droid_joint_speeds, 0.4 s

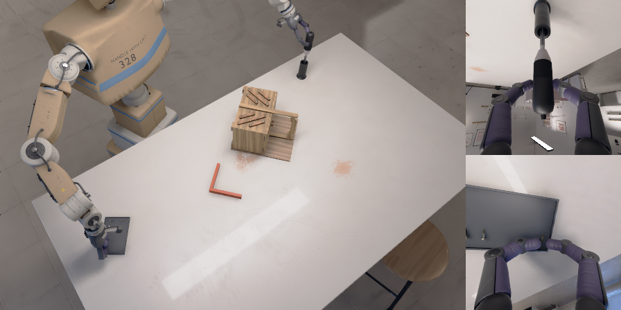R joints 54 65 -65 58 -68 -13 130, 360 -612 776, 8 -11 -99, 61 -78 14, 7, tips 0 -12 130, 0 11 130. L joints 99 67 -104 74 -43 -7 16, 572 564 984, 67 10 -74, -15 99 -1, 28, tips 0 22 145, 0 -23 146. Torso joints 502. Base. Camera 996 -780 2135, -28 47 -84, 85 52 0

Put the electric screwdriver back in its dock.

[0.00, 0.00, 0.00, 0.00, 0.00, 0.00, 0.00, 0.95, 0.000, 0.000, 0.000, 0.000, 0.000, 0.000, -0.31, -0.04, -0.02, -0.08, 0.33, -0.01, -0.02, 0.90, 0.000, 0.000, 0.000, 0.000, 0.000, 0.000, 0.000, 0.000, 0.000, 0.000]
